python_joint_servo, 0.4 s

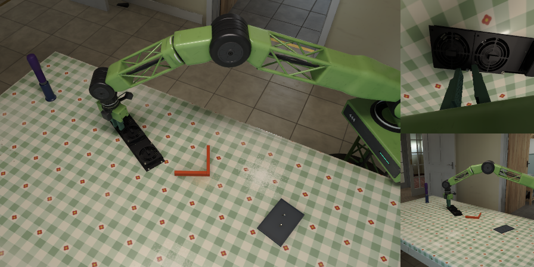R joints 18 67 52 -1 63 -57, 1076 -332 35, -4 -1 -100, -63 77 2, 20. Torso joints 605. Base. Camera 1029 597 1084, -19 -60 -78, -95 30 0
arm.servo_j([0.312, 1.162, 0.907, -0.024, 1.106, -0.989])
arm.gripper.move(0.020)
torso.move(0.605)
base.move(0.000, 0.000, 0.000)

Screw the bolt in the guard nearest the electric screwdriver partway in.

arm.servo_j([0.311, 1.164, 0.901, -0.024, 1.108, -1.653])
